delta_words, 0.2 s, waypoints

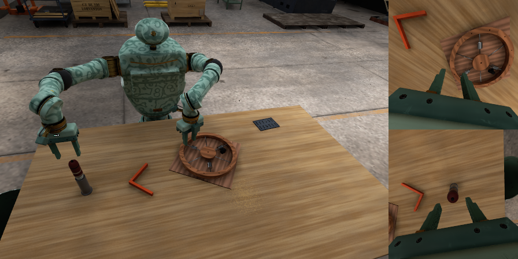R -434 624 529, 3 100 -9, -97 1 -26, 58. L 20 658 667, 2 100 0, 76 -1 65, 37. Base. Camera 1631, 4 66 75, 100 -6 0

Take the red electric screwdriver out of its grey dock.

R right 2 down 38 near 1 tipaway 0 L up 1 away 1 tipaway 0 B500500499
